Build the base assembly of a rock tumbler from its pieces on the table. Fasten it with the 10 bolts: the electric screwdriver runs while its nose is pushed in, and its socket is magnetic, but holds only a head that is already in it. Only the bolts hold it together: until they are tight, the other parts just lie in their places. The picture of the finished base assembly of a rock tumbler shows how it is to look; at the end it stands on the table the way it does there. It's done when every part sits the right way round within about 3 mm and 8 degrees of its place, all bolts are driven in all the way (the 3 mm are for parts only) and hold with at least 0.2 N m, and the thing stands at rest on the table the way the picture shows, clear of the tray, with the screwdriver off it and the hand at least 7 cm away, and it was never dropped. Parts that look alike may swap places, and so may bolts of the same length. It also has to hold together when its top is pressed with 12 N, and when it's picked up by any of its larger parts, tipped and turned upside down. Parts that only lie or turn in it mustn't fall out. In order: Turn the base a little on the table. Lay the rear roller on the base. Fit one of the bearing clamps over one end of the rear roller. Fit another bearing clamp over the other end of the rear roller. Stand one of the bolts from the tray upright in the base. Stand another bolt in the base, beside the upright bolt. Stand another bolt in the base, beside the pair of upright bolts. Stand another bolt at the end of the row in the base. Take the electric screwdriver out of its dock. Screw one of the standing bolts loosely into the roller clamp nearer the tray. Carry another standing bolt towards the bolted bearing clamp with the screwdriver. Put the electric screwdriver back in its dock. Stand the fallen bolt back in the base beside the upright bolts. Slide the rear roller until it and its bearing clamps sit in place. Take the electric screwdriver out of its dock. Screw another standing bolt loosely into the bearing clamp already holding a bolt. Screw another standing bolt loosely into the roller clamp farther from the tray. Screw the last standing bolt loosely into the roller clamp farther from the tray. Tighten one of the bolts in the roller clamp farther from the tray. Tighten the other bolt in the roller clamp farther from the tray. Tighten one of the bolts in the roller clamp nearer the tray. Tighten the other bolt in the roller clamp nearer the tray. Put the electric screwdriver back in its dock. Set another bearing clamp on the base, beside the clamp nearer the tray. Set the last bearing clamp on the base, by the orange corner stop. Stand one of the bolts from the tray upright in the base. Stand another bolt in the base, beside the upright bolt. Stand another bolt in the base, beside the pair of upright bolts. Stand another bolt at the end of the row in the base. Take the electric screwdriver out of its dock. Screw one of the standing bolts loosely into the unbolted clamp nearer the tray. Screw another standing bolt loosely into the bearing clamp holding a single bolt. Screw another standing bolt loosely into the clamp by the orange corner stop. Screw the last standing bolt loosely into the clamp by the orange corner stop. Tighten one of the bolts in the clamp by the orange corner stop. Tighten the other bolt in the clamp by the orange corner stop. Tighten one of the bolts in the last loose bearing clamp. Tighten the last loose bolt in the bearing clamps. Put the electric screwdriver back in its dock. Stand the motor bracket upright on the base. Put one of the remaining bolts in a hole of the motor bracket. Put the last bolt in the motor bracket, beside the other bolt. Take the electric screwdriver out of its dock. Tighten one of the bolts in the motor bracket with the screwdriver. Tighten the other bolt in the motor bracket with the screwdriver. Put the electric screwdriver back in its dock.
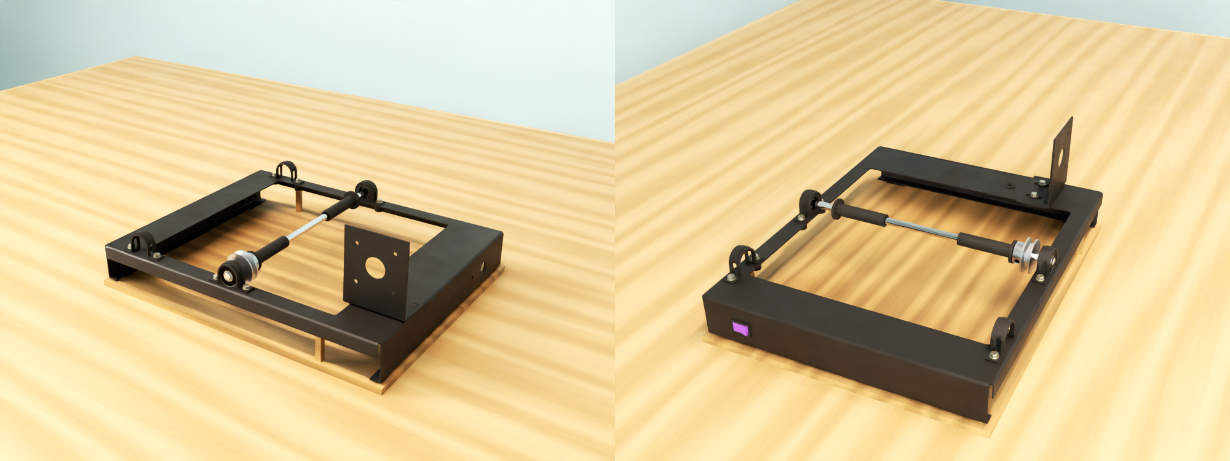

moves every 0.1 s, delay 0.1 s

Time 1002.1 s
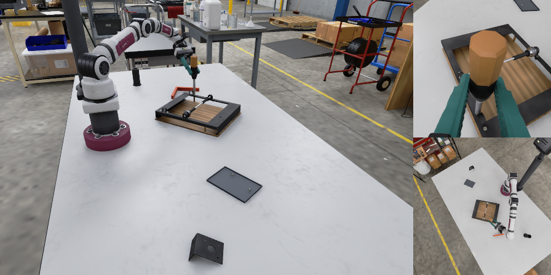C532 R487605565545556430416500446030

hold
R499500499
R498500500
hold
R499501500
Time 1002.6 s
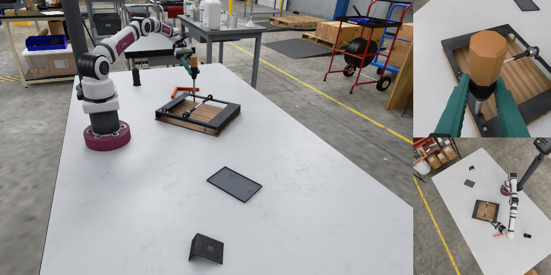C532 R486605565545556430416501446030

R500501501
R500500501
R500500501
R501500500
hold
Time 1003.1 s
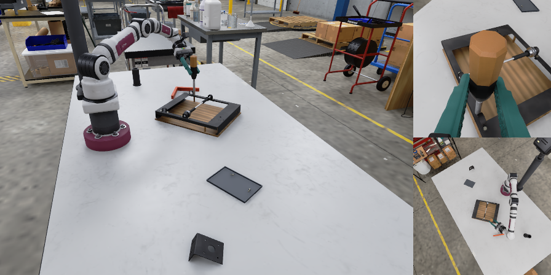C532 R486605565545555430416500446030

R501501499
hold
R500500499
hold
hold
